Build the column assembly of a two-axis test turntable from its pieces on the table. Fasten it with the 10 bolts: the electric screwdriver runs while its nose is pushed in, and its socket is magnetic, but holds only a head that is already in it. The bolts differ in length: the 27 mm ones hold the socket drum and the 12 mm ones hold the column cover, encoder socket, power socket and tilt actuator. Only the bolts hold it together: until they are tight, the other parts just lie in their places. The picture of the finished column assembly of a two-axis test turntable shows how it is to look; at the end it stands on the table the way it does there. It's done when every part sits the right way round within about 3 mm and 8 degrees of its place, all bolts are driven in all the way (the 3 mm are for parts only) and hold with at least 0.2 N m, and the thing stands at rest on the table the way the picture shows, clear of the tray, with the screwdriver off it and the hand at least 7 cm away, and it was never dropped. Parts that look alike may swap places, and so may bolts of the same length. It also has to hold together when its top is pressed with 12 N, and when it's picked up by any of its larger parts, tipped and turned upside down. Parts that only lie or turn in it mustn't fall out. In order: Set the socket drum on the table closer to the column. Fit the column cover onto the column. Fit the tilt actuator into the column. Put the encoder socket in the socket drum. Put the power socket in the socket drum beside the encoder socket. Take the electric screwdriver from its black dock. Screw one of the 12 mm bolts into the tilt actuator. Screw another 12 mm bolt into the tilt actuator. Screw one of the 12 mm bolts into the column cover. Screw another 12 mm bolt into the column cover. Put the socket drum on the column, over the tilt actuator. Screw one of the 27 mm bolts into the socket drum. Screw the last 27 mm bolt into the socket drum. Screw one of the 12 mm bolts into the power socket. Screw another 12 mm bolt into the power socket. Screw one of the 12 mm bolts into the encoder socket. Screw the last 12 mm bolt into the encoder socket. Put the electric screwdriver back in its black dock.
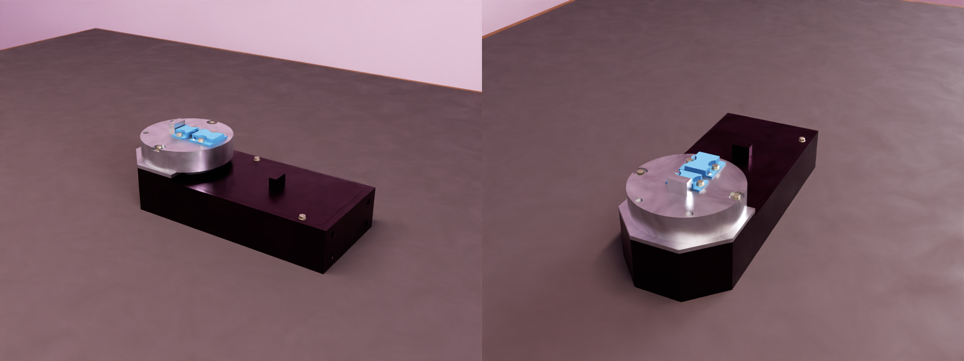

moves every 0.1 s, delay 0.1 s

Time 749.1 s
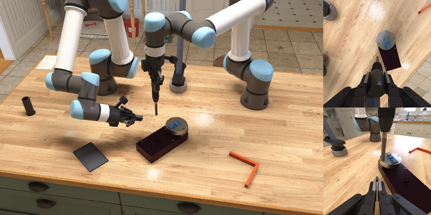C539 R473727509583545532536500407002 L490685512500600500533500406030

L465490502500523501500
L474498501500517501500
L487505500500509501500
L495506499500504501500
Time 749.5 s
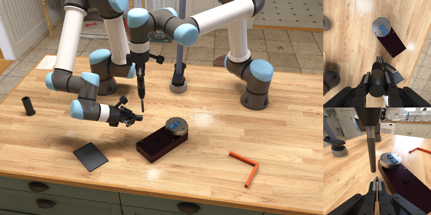C539 R473727509583545532536500407002 L476682512499600500502500400030

L499503500
hold
L500499500
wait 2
L500499500
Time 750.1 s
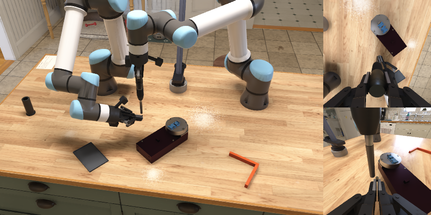C539 R473727509584545532536500407002 L476683512499600500501500400030

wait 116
L501499497
L501500494
L501501494
L501502496
L501502498
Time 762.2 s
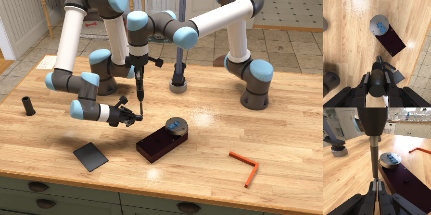C539 R473727509584545532536500407002 L476684510499600500501500400030

L501502499
hold
hold
L500500500
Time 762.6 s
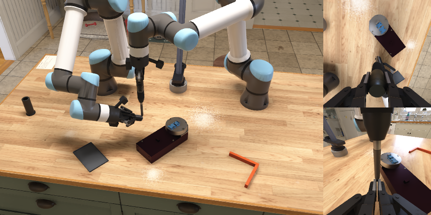C539 R473727509584545532536500407002 L476685510499600500501500400030

hold
L500500501
L500499501500499500500
L499500500500492500500
L499500499500484500500
